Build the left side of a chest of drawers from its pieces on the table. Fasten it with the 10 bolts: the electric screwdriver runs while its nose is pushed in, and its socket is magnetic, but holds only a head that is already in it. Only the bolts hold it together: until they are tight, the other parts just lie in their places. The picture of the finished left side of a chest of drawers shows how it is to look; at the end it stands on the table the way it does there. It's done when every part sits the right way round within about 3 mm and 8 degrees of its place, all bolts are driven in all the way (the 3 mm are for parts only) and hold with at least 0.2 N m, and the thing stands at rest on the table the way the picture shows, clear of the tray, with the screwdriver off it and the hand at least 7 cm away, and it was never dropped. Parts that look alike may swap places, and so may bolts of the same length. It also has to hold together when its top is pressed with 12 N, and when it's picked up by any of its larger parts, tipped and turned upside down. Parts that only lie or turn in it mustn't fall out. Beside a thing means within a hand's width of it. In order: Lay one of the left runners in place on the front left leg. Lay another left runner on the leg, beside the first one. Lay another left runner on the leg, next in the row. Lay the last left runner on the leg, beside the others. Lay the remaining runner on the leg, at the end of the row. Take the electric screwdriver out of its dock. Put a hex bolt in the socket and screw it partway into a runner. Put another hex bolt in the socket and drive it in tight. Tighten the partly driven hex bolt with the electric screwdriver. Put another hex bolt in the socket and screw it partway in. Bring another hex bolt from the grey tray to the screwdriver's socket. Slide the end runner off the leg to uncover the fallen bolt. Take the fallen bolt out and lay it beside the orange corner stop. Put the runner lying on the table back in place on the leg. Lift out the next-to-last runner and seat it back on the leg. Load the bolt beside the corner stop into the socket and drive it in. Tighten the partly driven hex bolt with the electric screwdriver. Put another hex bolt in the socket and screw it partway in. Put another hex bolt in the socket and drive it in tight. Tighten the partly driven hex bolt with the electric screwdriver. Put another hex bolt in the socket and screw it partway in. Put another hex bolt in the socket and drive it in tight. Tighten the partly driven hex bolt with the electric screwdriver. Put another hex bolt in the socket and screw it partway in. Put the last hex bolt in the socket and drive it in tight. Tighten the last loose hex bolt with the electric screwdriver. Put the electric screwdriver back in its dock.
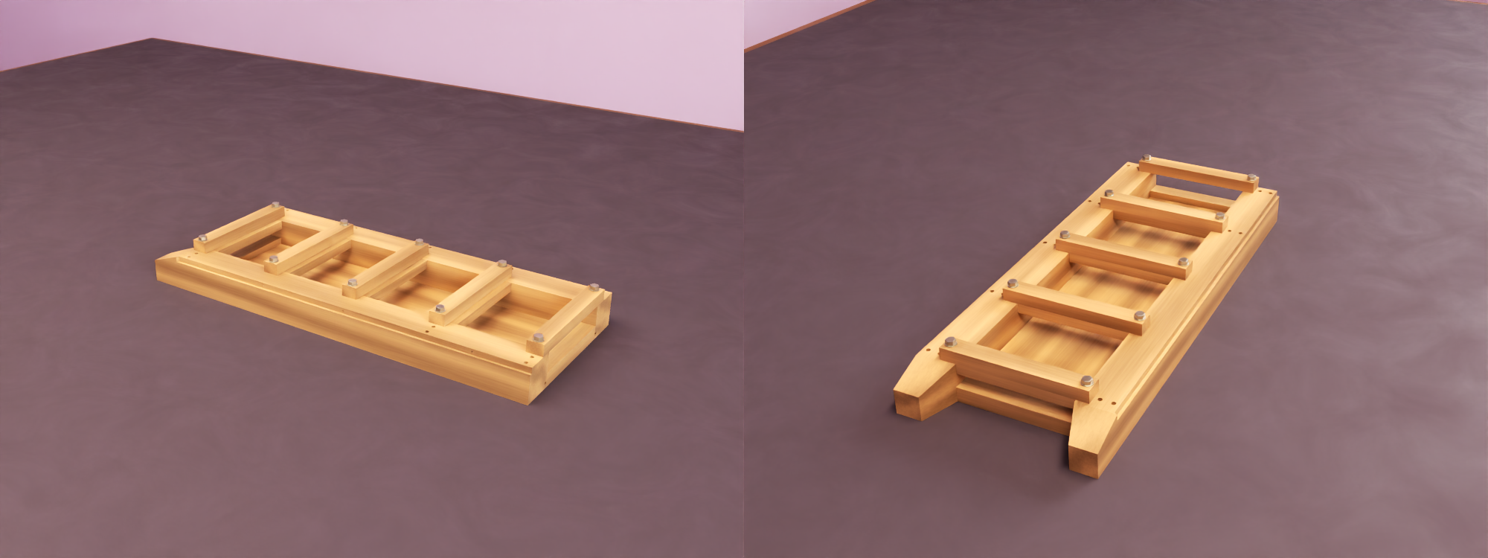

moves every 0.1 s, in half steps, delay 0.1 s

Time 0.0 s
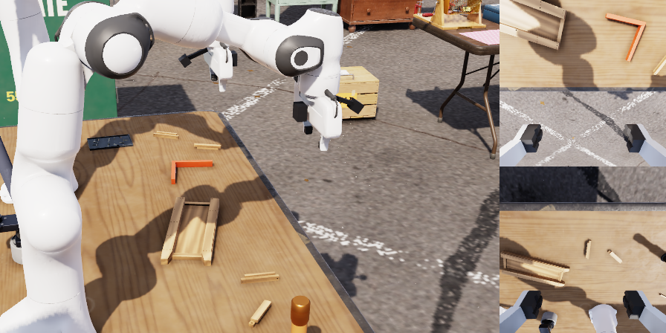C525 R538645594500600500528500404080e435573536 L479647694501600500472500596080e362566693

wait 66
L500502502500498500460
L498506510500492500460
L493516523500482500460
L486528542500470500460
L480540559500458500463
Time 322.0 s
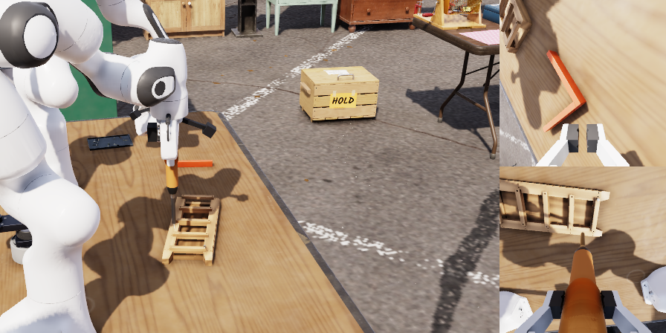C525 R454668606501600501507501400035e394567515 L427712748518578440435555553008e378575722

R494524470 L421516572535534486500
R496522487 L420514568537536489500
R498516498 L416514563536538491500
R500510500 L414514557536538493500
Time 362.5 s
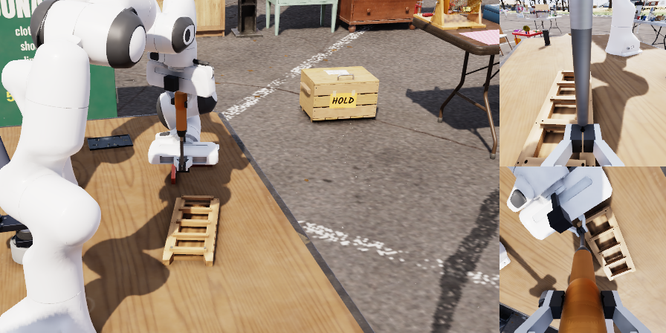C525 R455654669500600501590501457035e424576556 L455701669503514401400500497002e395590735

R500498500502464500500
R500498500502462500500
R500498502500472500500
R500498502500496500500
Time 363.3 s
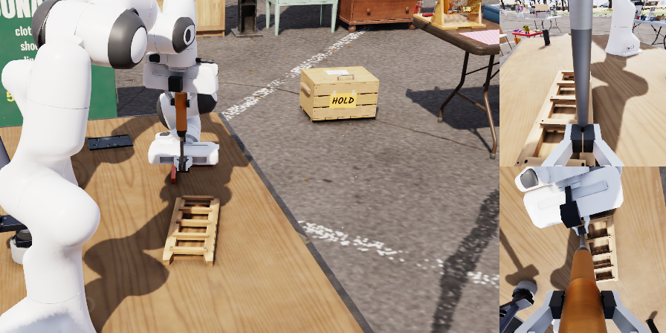C525 R455654669500600501597501477035e424576556 L455701669503514401400500497001e395590735

hold
hold
hold
hold
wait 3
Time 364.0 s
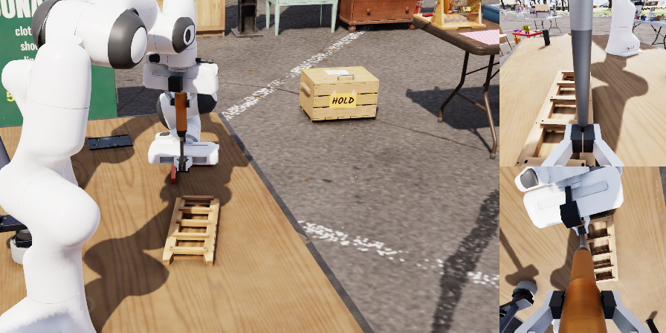C525 R455654669500600501597501477035e424576556 L455701669503514401400500497001e395590735

hold
hold
hold
hold
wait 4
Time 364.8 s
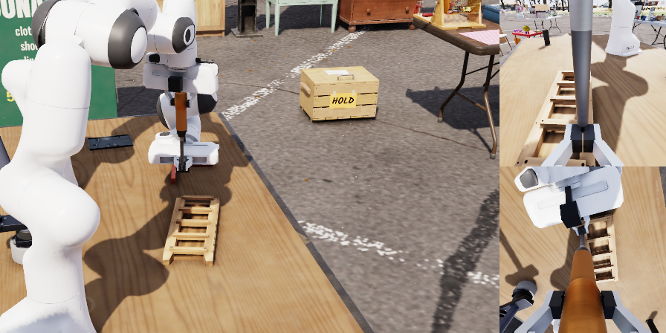C525 R455654669500600501597501477035e424576556 L455701669503514401400500497001e395590735

hold
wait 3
L500500500500500500515
L500500500500500500508
hold
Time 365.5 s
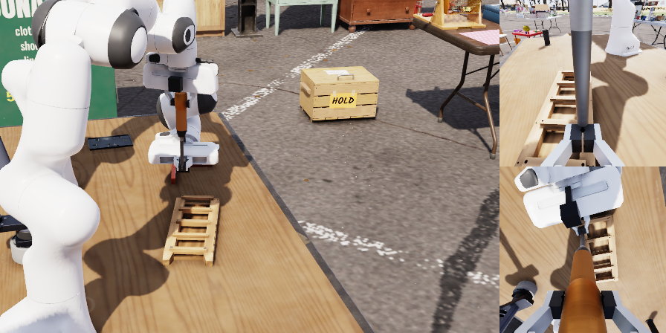C525 R455654669500600501597501477035e424576556 L455701669503514401400500497004e395590735

L499502504502500500500
L500500512
L499500526502500500500
L500502541506500501500
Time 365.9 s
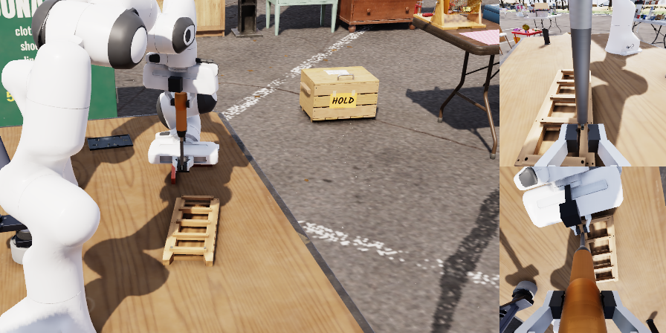C525 R455654669500600501597501477035e424576556 L455701671503515401400500497010e394589735

R503500493 L502506562512500502503
R508504481 L503510580516498503503
R515508464 L502514594521498506503
R522512447 L501514600527500507496
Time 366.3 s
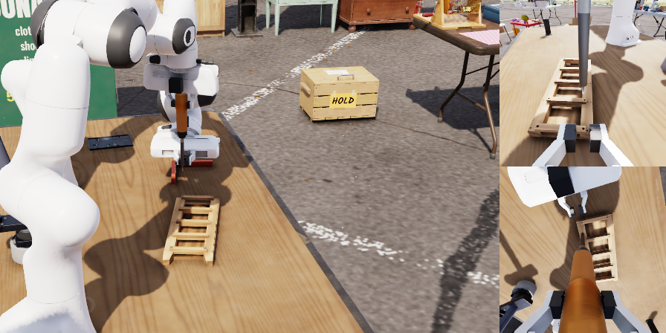C525 R456655666499600501597501477035e423575553 L455702685503524403400498496013e391587734

R530518430 L497514601529500506500
R534520419 L491514600529498506500
R537522411 L485512599531498506500
R538522408 L479512600531498506500
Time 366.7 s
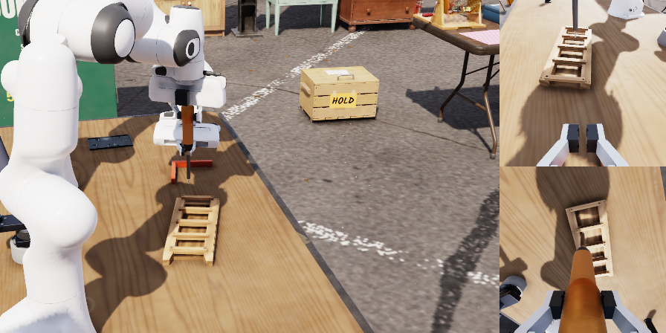C525 R463659651500600501597501477035e418570544 L453705707503544410400494494007e387583732

R536524407 L472514601531498506500
R536522409 L465516599529496506500e476488497
R535522413 L461514598529496506500
R531524423 L457514598531496506500
